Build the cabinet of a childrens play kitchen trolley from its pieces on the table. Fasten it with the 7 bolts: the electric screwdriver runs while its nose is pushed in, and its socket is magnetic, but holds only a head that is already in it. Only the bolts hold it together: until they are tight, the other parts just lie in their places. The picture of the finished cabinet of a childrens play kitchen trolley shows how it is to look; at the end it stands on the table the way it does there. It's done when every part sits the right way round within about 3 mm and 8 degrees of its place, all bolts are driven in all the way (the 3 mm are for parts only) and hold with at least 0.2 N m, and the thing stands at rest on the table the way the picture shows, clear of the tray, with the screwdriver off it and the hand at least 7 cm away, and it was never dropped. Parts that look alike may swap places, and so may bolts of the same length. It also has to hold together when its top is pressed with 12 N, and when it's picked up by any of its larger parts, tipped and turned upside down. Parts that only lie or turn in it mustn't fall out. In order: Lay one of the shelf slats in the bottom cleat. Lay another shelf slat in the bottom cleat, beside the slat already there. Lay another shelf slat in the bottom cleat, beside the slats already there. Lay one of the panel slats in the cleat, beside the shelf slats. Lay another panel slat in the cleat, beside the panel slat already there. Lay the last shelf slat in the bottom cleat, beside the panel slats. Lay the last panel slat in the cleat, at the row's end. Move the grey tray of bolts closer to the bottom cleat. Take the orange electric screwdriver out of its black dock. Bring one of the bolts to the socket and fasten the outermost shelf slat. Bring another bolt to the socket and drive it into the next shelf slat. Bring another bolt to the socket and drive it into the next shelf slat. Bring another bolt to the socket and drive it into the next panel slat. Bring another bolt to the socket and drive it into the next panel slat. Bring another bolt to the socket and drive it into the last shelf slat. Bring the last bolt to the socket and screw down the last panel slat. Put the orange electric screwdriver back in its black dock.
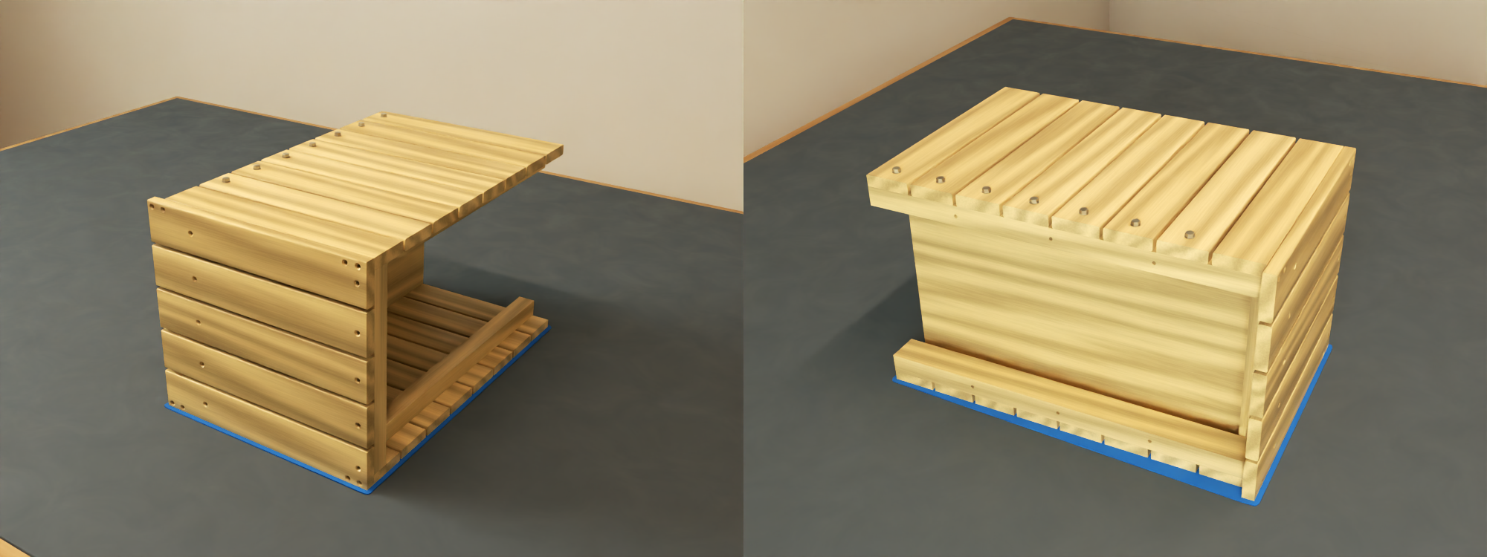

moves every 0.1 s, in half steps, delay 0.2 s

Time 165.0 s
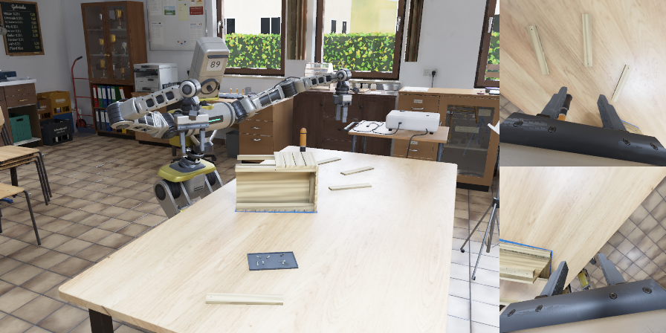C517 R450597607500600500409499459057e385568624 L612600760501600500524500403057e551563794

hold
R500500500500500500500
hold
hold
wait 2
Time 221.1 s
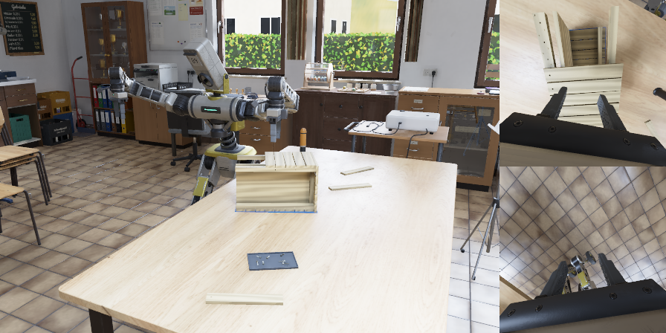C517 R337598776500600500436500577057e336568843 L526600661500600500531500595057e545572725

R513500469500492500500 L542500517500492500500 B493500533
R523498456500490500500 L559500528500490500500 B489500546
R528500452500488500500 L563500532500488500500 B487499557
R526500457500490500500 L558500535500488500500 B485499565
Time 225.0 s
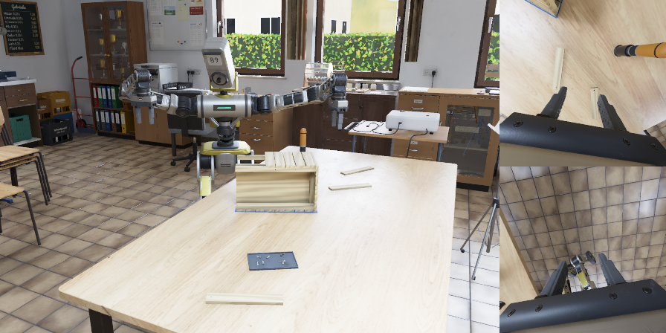C517 R378597737500600500407500536057e344568795 L602603732500600500478500598057e586572796

L541566546500486500500
L543568547500486500500
L544568549500486500500
L542568550500486500500
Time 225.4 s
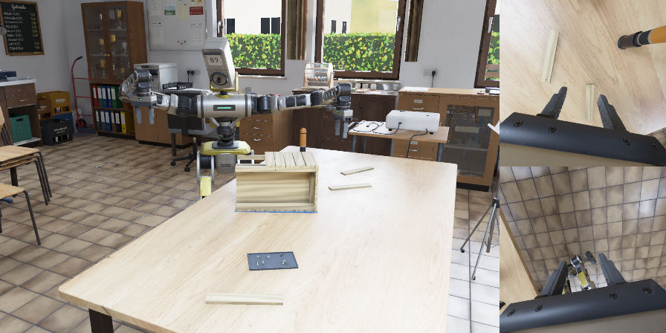C517 R378597737500600500407500536057e344568795 L610616741500600500468500595057e592580806

L542568550500486500500
L541566548500486500500
L541564546500486500500
L536558541500488500500
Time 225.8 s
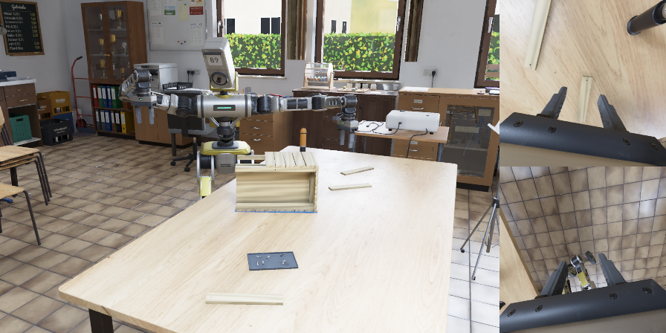C517 R378597737500600500407500536057e344568795 L619631751500600500458500591057e595586817

L529548534500490500500
L521532524498492501500
L512518514
L505508507500498500500
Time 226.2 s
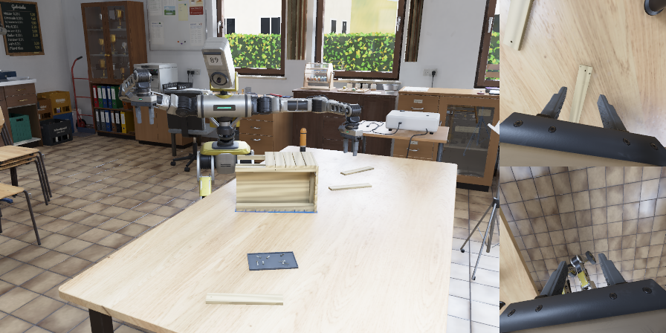C517 R378597737500600500407500536057e344568795 L626643760500600500451500587057e596590824

hold
hold
hold
hold
hold
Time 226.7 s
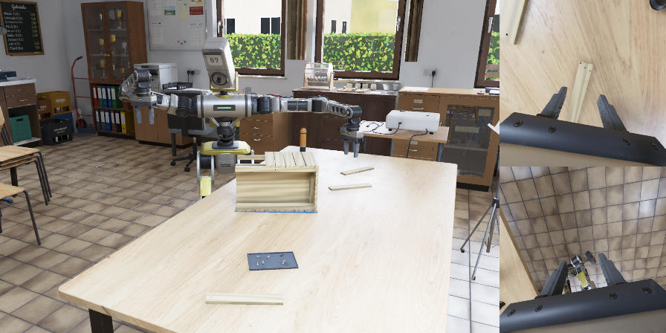C517 R378597737500600500407500536057e344568795 L627644761500600500449500586057e596590826

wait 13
L506506504
L515512509500500500503
L528526516
L540538523500500500494
L548548528
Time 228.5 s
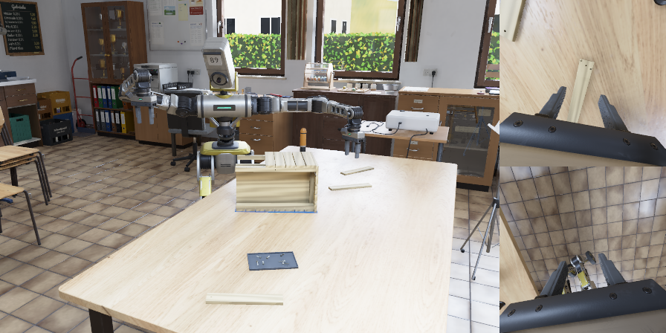C517 R378597737500600500407500536057e344568795 L630646762500600500449500586060e596590826

L553556530
L550556527499502498500
L541552522
L527540513
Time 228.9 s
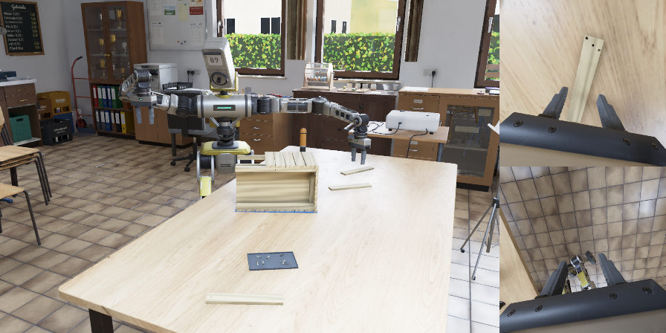C517 R378597737500600500407500536057e344568795 L640657768499600500449500586055e596591824

L516530507
L505520502
L501512502
hold
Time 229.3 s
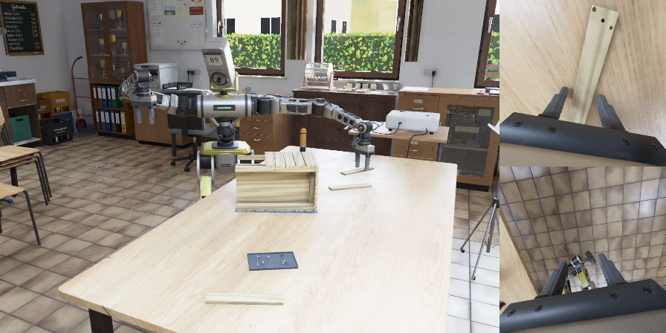C517 R378597737500600500407500536057e344568795 L645665771500600500450500587055e595592820

hold
L500500500
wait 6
L500500500500500500460
L500500500500500500460
L500500500500500500460
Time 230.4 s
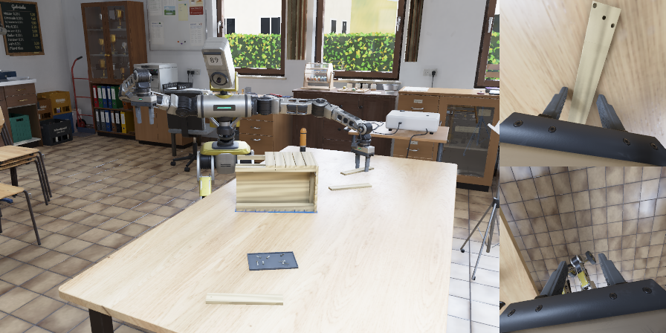C517 R378597737500600500407500536057e344568795 L645666771500600500450500587055e595593820

L500500500500500500490
L500500500500500500490
L500500500500500500490
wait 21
L500498500
L500494500
L499486498
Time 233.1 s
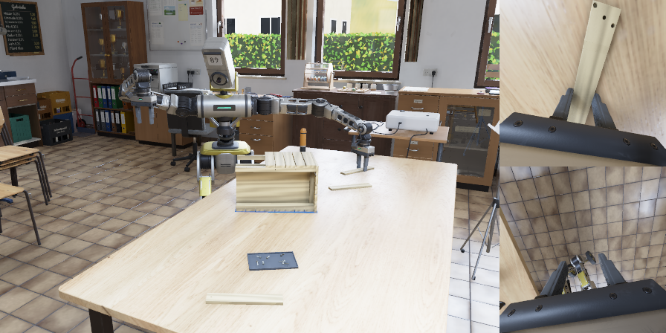C517 R378597737500600500407500536057e344568795 L645666771500600500450500587035e595593820

L495474493
L487466484
L472462468
L458462455
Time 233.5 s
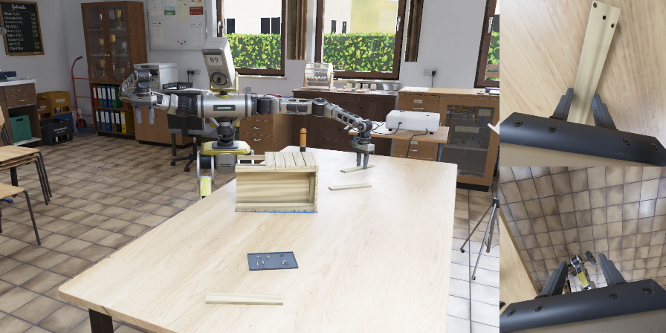C517 R378597737500600500407500536057e344568795 L644662770500600500450500586035e595592820

L446462442
L438464434
L433462432e497482471
L430462436
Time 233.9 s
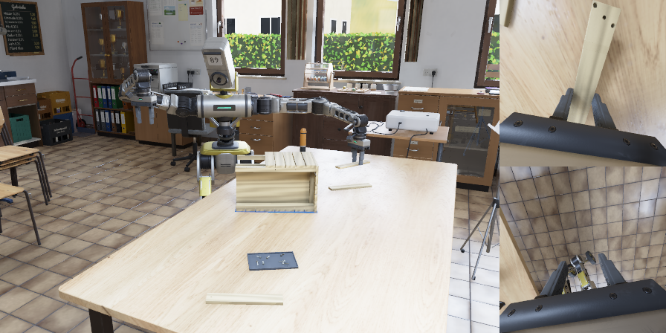C517 R378597737500600500407500536057e344568795 L635654759500600499450501587035e595591820

L426460442
L423462450
L421462455
L418462458
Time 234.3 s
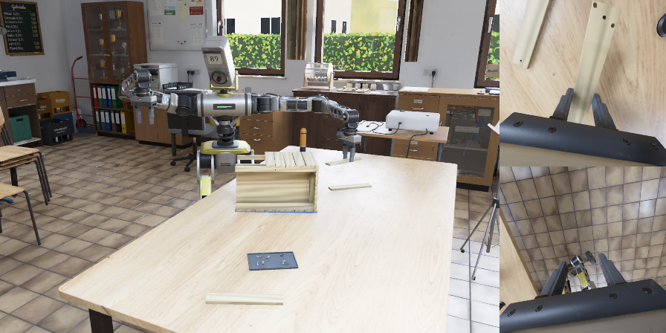C517 R378598737500600500407500536057e344568795 L619646746500600500450500587035e594588814

L416460465501500502500e493482479
Re502506499 L414458470
L415458472e490480476
L414458470
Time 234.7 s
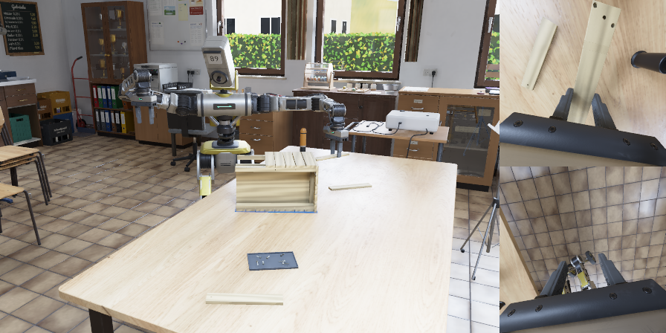C517 R378597737500600500407500536057e344567795 L601637738500600500450500586035e593585810

L414454469
L412458471
L414456469
L411456467
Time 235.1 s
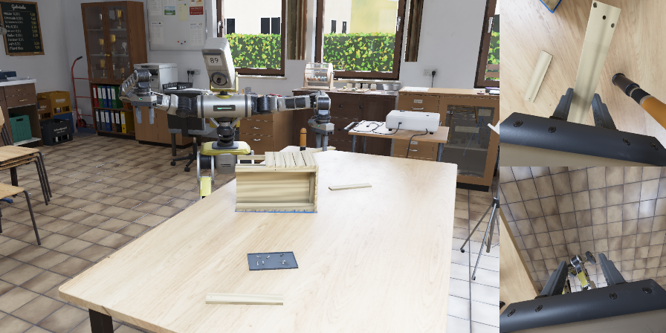C517 R378597737500600500407500536057e345569795 L583628731500600500450500586035e591581804

L414458469
L416458474
L414458479
L411458485e467468462
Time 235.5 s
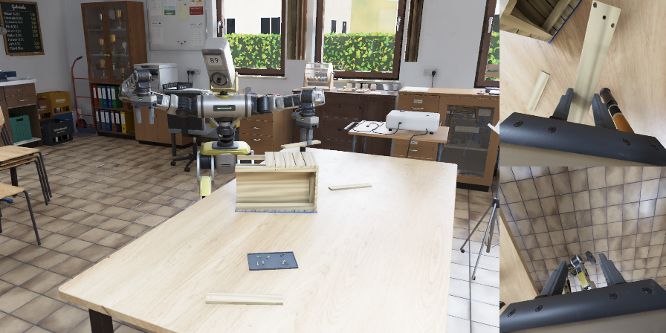C517 R378597737500600500407500536057e344569795 L564619725500600500450500587035e585576794

L411458493
L413458503
L413458514
L415458520
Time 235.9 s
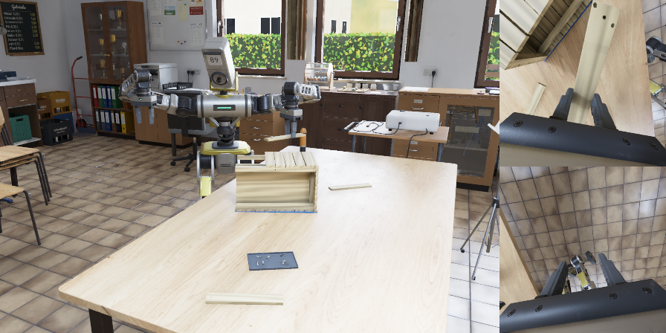C517 R378597737500600500407500536057e344568795 L545609722500600500450500586035e578570785

L422460521
L434468518e472472485
L453478513
L471486508
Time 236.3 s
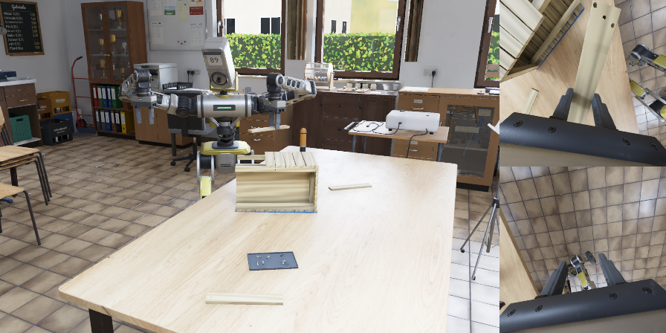C517 R378597737500600500407500536057e344568795 L527601727500600500450500587035e572564781

L486494503
hold
hold
hold
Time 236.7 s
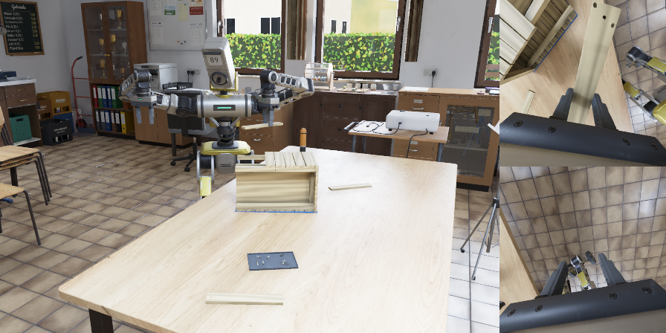C517 R378597737500600500407500536057e344568795 L522598728500600500450500587035e569561779

hold
R501500497 L503500501 B501500505
R510500492500498500500 L511500506500498500500 B503500515
R523500482500494500500 L524500512500494500500 B506500528
R533500476500490500500 L535500518500490500500 B509500539
R539500473500490500500 L537500522500490500500 B512501549
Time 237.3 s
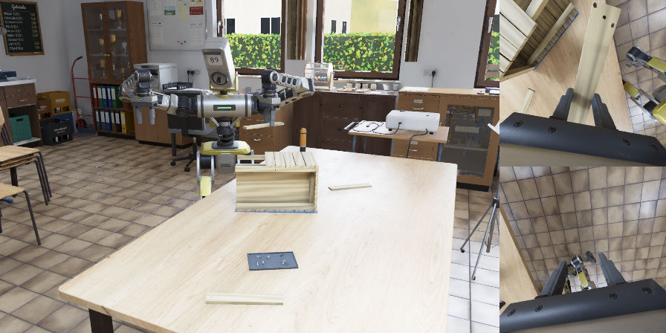C517 R381597734500600500406500534057e346568791 L524598729500600500448500585035e571561781

R538500476500490500500 L533500523500490500500 B514501558
R537500478500490500500 L529500523500490500500 B515501565
R532500483500492500500 L524500522500492500500 B516501571
R526500489500494500500 L519500520500494500500 B517501576
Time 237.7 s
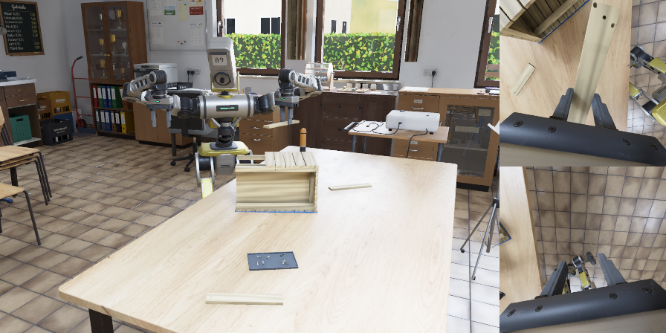C517 R405597714500600501401500513057e359564765 L547598739500600500431500572035e583563798

R521500493500496500500 L513500516 B517501578
R516500496 L507498512500498500500 B517501578
R506500500497498499500 L502498506500498500500 B517501576
B517501573
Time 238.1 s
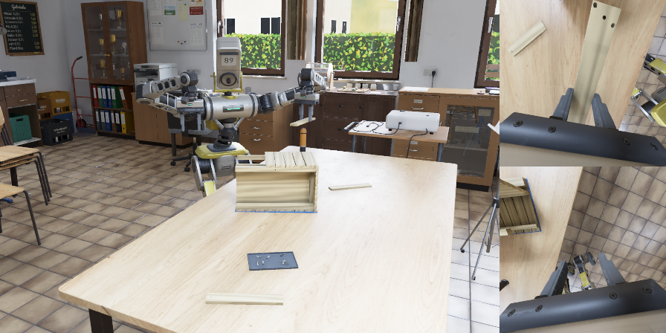C517 R442598695499600501401500486057e384562733 L571599758500600500414500551035e592564824

R492500501500502500500 L497500493502502499500 B516501568
R483500501500504500500 L495500487502504499500 B514501561
R476500499500506500500 L492500482500504500500 B512501553
R470498500500506500500 L489498474498506501500 B509501543
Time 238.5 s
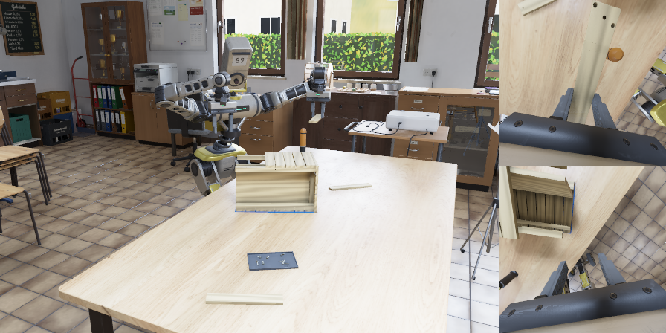C517 R475598686500600500407500464057e411562711 L587598776500600500405500530035e593564845

R464500497500508500500 L489500468500508500500 B507500532
R457500496500510500500 L488500461500510500500 B505500521
R453500496500510500500 L487498458500510500500
R454500497500510500500 L488500460500510500500e496486463
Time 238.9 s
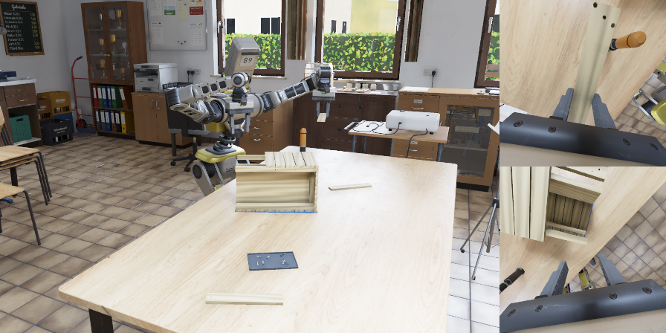C517 R490597684499600500410499456057e424564701 L594598784500600500402500522035e592563852

R460500497500508500500 L489498468499508498500
R475500497 L493498479
R491500499500502500500 L498502490498502501500
hold
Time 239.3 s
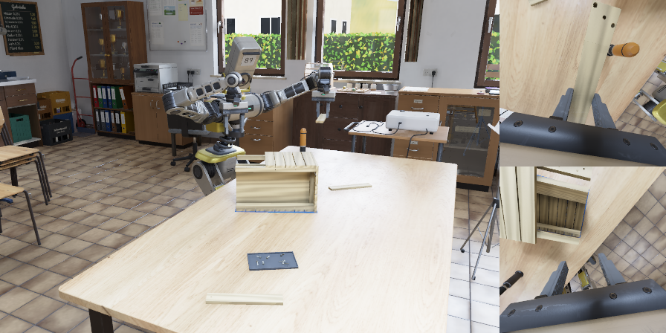C517 R483598683500600500408500461057e418568701 L592598777500600500404500527035e591561846

hold
hold
hold
hold
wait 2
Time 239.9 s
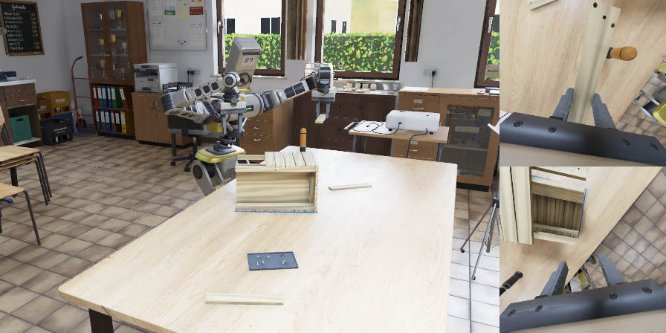C517 R482598683500600500407500462057e417569701 L592598775500600499404500528035e591561845

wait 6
R509498505505498496500 L494498496497496503500
R522498511509496490500 L488498492492492508500
R541496520517494482500 L479496487486486514500
R558494530524492475500 L470496480479480524500
R574492537532488467500 L463494472476474531500
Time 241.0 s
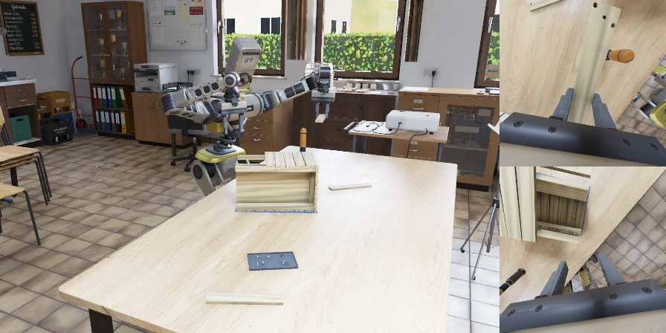C517 R484597684503600503408504461057e418569701 L591598775497600497403498525035e591561846

R581490545536486461500 L457490470473472535500
R584488546536486457500 L454486467473470539500
R584486546536486455500 L455486469474470541500
R585486543535488453500e514516492 L457486468477472544500
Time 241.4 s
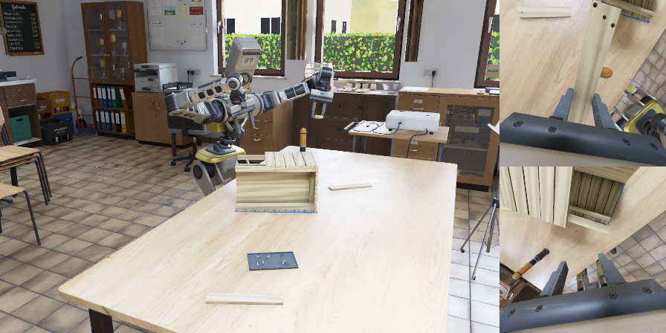C517 R499596692524593526416533458057e422570699 L583597769479595478402481509035e592565850

R585484543535490453500 L456486466478472546500e504524526
R585482543534490451500 L454486467480474547500
R584480546534490451500 L456484471480476547500
R582480542532492452500 L459484469482478551500
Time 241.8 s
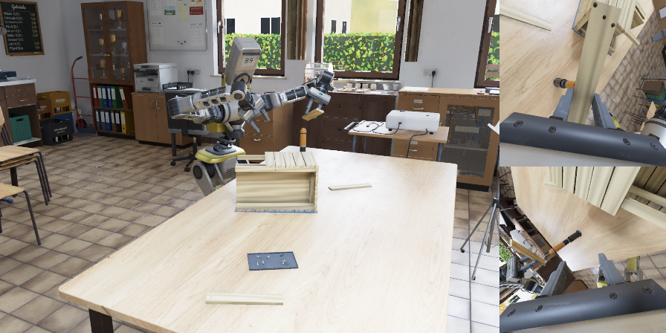C517 R517593701548571551437569464057e425573697 L573594762458579456413451495035e594571855

R581478540531494450500 L461482468482482551500
R579478539530496451500 L460482471485484552500
R577480540529498454500 L461480473487486553500
R570484538523498462500 L461480475488488555500
